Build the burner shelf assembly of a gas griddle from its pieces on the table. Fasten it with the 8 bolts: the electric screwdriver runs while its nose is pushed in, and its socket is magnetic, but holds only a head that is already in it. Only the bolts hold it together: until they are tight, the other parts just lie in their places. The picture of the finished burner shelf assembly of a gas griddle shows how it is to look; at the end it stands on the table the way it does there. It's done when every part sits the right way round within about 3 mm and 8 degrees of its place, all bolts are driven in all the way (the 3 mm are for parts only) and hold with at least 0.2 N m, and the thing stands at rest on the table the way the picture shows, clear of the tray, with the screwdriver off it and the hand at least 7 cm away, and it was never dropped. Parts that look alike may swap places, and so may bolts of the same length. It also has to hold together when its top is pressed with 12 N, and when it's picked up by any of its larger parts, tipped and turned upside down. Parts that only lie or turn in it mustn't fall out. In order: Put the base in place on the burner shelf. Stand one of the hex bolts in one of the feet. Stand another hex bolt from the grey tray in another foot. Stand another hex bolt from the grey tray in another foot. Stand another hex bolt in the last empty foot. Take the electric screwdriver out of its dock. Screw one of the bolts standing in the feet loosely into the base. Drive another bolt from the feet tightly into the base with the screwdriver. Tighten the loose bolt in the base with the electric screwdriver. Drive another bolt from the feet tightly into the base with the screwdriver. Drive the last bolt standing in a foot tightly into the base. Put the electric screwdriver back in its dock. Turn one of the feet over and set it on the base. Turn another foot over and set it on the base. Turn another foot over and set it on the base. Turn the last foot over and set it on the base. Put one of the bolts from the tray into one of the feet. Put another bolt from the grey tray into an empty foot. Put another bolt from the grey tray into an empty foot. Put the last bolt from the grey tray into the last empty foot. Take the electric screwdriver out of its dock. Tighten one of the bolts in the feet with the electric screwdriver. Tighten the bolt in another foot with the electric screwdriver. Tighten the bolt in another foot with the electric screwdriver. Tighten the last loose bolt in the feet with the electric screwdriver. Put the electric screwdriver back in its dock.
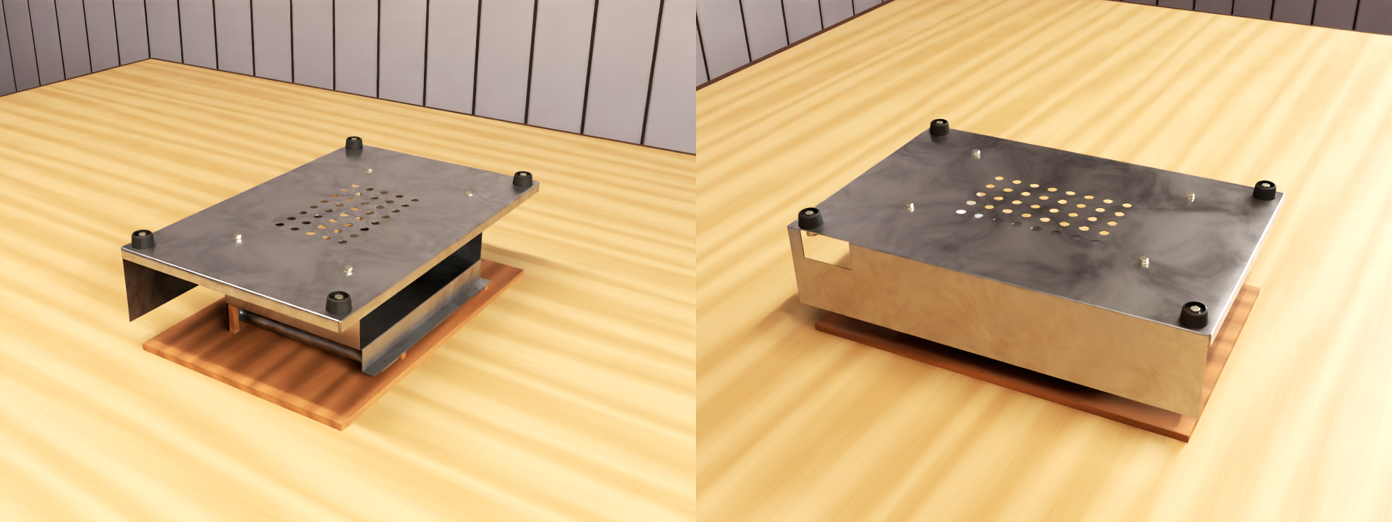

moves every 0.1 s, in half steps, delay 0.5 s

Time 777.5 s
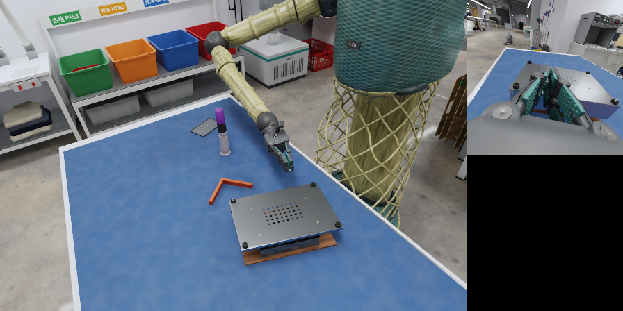C538 R530667450523511403403512479006e470611605

hold
hold
Re493484487
Re487464471
R502500498500500500500e484452461
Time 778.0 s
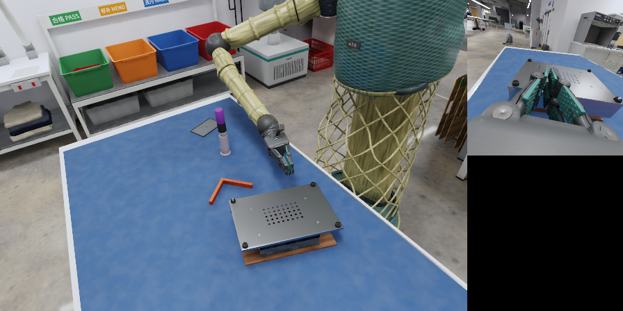C538 R531669450523512403403512479006e470612604

Re486448457
Re488448457
Re490448457
Re491448453
Re493448452
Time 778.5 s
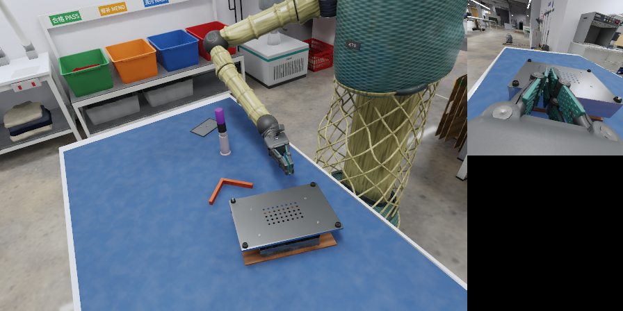C538 R531669450522511403403513479006e468608601

Re497446448
Re499448448
Re501450448
Re501468466
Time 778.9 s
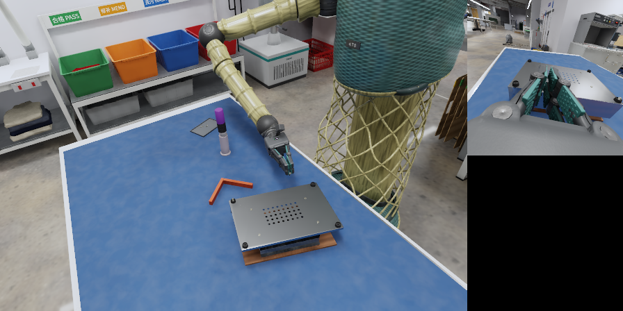C538 R531669450522511403403513479006e466597592

hold
R500500500
hold
hold
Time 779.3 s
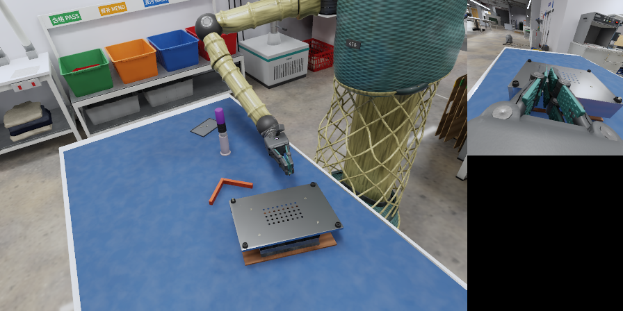C538 R531669450523511403403513479006e465583578

hold
hold
hold
hold
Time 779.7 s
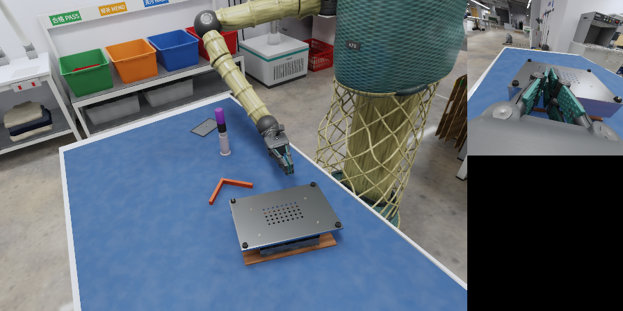C538 R531669450522511403403513479006e465582577

hold
hold
hold
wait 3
R508500497
